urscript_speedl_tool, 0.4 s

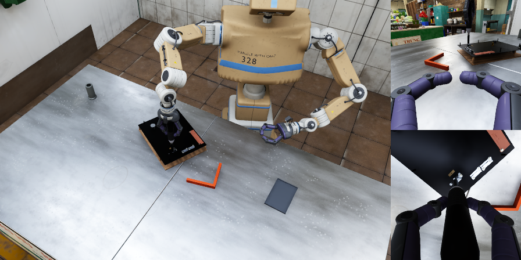R -112 1096 947, 2 100 -1, 96 -2 -28, 22, tips 0 -18 145, 0 21 146. L 299 1160 982, -96 3 -26, -26 0 97, 9, tips 0 13 130, 0 -13 131. Base. Camera 1270, 0 75 66, 100 0 0

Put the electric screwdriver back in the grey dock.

speedl(in_tool([0.000, 0.000, 0.000, 0.01, -0.01, 0.59]), a=5) # right
rq_move(240) # right
set_thumb([0.000, 0.000, 0.000]) # right
set_index([0.000, 0.000, 0.000]) # right
speedl(in_tool([0.000, 0.000, 0.000, 0.00, 0.00, 0.00]), a=5) # left
rq_move(236) # left
set_thumb([0.000, 0.000, 0.000]) # left
set_index([0.000, 0.000, 0.000]) # left
set_base([0.000, 0.000, 0.000])
